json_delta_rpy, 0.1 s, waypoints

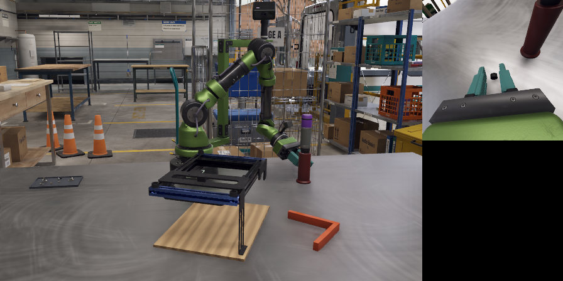R 302 257 25, 85 -15 -50, -18 -98 0, 30. Camera 859 -1052 431, -58 78 -22, 80 60 0

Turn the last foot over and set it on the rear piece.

{"arm": {"position": {"x": 5.6, "y": -0.8, "z": 2.0}, "rotation": {"roll": 3.0, "pitch": 16.3, "yaw": 0.4}}}
